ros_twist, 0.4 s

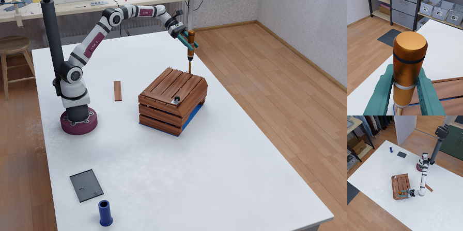R 579 6 317, 43 -78 -46, -87 -49 1, 31. Camera -82 -1475 1144, 28 74 -61, 94 -35 2

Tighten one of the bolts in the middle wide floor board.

twist: {linear: {x: 0.001, y: 0.002, z: -0.004}, angular: {x: 0.00, y: 0.00, z: 0.00}}
gripper: {position: 0.001}
